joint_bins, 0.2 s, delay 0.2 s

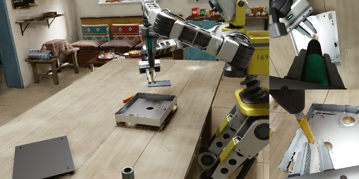R joints 67 48 -74 95 -54 65 -71, 423 -72 157, -21 80 -56, 97 25 -1, 15. L joints 114 1 -88 74 -68 99 -54, 417 -60 323, 0 0 -100, -78 62 0, 31. Torso joints 368. Base. Camera 238 1359 647, 18 -92 -34, -98 -16 -7

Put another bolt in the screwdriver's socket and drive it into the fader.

128 129 129 127 129 129 127 37 129 129 129 128 129 129 128 0 128 128 128 128
